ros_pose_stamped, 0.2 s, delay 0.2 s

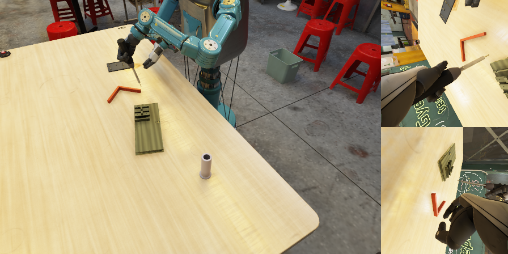R 448 11 100, 54 -50 -68, 66 75 -3, 4, tips 18 33 107, 18 60 108, 7 44 74. L 614 214 254, 56 52 -64, -45 84 30, 0, tips 65 -96 79, 21 -37 80, 5 -34 70. Base. Camera 839 1181 833, -36 -61 -71, -87 50 1
right_pose: {position: {x: 0.4475, y: 0.0109, z: 0.0996}, orientation: {x: 0.320, y: 0.859, z: -0.153, w: 0.369}}
right_gripper: {position: 0.0038}
right_thumb: {thumb_x: 0.0176, thumb_y: 0.0333, thumb_z: 0.1066}
right_index: {index_x: 0.0184, index_y: 0.0605, index_z: 0.1081}
right_middle: {middle_x: 0.0066, middle_y: 0.0437, middle_z: 0.0745}
left_pose: {position: {x: 0.6145, y: 0.2141, z: 0.2542}, orientation: {x: -0.159, y: 0.892, z: 0.229, w: 0.355}}
left_gripper: {position: 0.0000}
left_thumb: {thumb_x: 0.0649, thumb_y: -0.0962, thumb_z: 0.0788}
left_index: {index_x: 0.0212, index_y: -0.0365, index_z: 0.0796}
left_middle: {middle_x: 0.0050, middle_y: -0.0338, middle_z: 0.0702}
base: {forward: 0.0000, left: 0.0000, turn_left: 0.000}

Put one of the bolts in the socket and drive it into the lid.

right_pose: {position: {x: 0.4659, y: -0.0499, z: 0.0987}, orientation: {x: 0.444, y: 0.839, z: -0.115, w: 0.292}}
right_gripper: {position: 0.0035}
right_thumb: {thumb_x: 0.0176, thumb_y: 0.0335, thumb_z: 0.1066}
right_index: {index_x: 0.0189, index_y: 0.0603, index_z: 0.1076}
right_middle: {middle_x: 0.0066, middle_y: 0.0437, middle_z: 0.0746}
left_pose: {position: {x: 0.6559, y: 0.2973, z: 0.2530}, orientation: {x: -0.101, y: 0.884, z: 0.170, w: 0.423}}
left_thumb: {thumb_x: 0.0647, thumb_y: -0.0956, thumb_z: 0.0799}
left_index: {index_x: 0.0221, index_y: -0.0360, index_z: 0.0724}
left_middle: {middle_x: 0.0052, middle_y: -0.0371, middle_z: 0.0617}
base: {forward: 0.0001, left: 0.0000, turn_left: 0.000}
